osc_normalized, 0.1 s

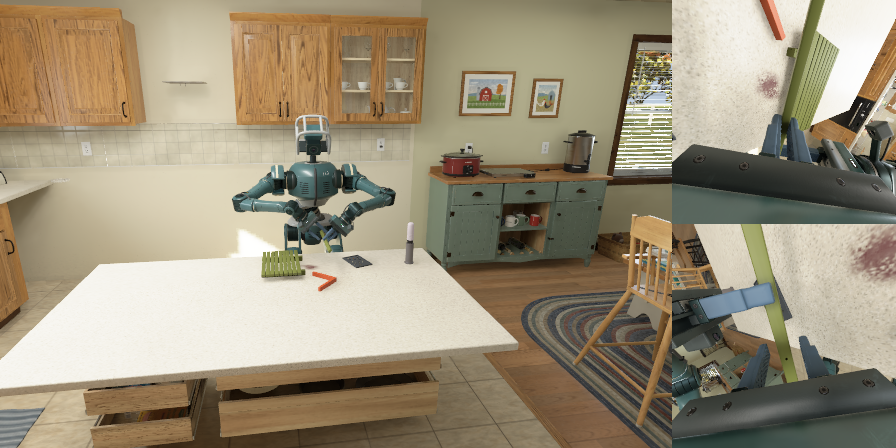R 455 -10 905, 0 71 -71, 1 -71 -71, 42. L 525 7 900, 0 -70 -71, 0 -71 70, 10. Base. Camera 2479 -269 1568, -95 16 -29, 16 99 0

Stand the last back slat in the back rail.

[0.000, 0.002, -0.001, 0.000, 0.000, 0.000, 0.24, 0.000, 0.000, 0.000, 0.000, 0.000, 0.000, 1.00, 0.000, 0.000, 0.000]
